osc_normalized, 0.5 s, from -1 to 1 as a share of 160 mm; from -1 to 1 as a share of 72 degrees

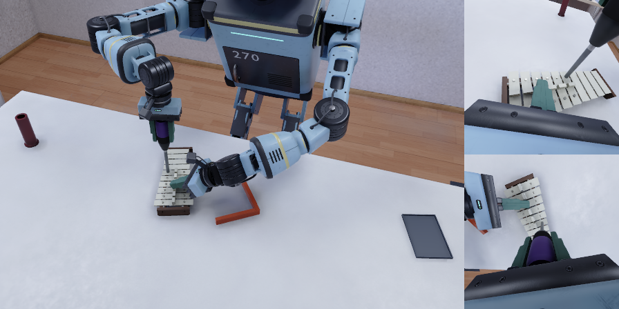R 531 -164 176, 5 1 -100, 27 -96 1, 37. L 590 -111 56, 1 -84 -54, -100 -1 0, 0. Base. Camera 1372 341 965, -70 -25 -67, -33 94 0

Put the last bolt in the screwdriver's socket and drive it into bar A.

[0.000, 0.000, 0.000, 0.000, 0.000, 0.000, 0.97, 0.000, 0.000, 0.000, 0.000, 0.000, 0.000, 1.00, 0.000, 0.000, 0.000]
